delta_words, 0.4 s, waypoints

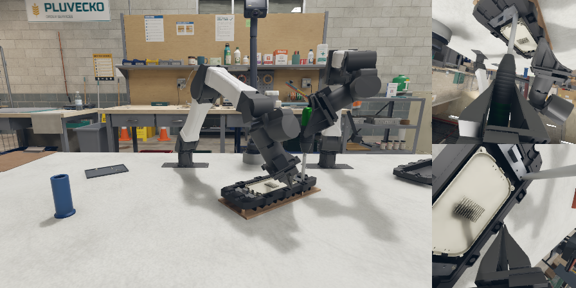R 206 257 616, 51 86 -6, 86 -51 3, 2. L 273 125 694, -82 54 18, -23 -2 -97, 35. Camera 312, 0 22 98, 100 0 0

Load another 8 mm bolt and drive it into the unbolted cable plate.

R right 0 tipaway 0 open 1 L right 0 tipaway 0 close 10
